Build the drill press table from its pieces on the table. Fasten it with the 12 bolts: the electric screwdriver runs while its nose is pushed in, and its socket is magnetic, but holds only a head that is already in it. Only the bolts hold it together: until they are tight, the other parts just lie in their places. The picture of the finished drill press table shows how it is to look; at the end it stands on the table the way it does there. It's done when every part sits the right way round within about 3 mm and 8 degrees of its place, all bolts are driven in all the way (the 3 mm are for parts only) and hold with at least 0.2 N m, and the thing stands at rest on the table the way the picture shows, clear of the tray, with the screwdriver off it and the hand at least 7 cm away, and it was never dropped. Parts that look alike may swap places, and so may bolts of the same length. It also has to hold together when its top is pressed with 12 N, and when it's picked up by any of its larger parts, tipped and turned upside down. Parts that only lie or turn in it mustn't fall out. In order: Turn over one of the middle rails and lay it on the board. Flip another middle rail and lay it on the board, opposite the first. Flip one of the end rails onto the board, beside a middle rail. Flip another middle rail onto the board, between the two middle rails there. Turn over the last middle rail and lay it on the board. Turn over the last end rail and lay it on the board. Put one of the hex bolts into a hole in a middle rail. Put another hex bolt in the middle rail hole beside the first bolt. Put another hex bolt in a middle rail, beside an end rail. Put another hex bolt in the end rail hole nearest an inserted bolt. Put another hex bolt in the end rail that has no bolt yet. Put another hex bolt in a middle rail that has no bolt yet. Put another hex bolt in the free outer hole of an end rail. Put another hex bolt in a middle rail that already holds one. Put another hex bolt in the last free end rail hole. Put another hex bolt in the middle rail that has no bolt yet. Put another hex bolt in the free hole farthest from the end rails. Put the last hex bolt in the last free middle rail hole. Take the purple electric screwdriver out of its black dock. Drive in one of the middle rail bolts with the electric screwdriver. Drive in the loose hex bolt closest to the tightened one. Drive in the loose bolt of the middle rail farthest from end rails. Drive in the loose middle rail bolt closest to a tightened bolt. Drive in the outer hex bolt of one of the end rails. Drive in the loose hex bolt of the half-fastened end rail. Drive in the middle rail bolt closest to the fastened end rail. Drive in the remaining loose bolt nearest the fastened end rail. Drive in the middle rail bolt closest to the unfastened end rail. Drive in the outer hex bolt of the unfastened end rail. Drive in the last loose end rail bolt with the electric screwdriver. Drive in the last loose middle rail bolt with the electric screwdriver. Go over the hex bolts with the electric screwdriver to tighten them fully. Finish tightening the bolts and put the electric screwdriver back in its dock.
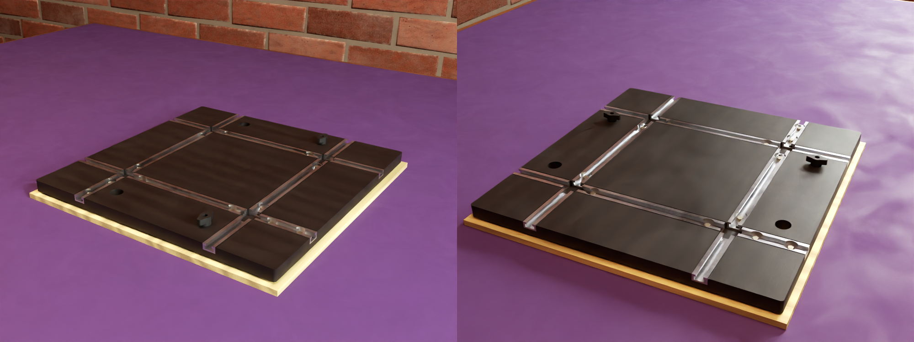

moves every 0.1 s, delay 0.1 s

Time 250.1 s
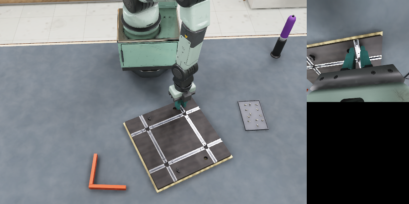C554 R527759437500600500590500543006e526618440

hold
R500502500
R499504500
R499504500
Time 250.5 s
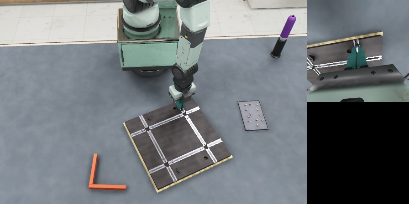C554 R527760437500600500590500543005e526619440

R500504500
R500503500
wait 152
R500501500
R501496500
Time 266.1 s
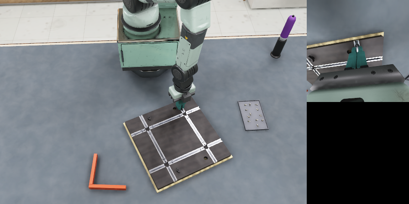C554 R527760437500600500590500543005e526620439

R502488499501502500515
R503479497503505501500
R507476494506509503500
R513478490508512503500e479487500
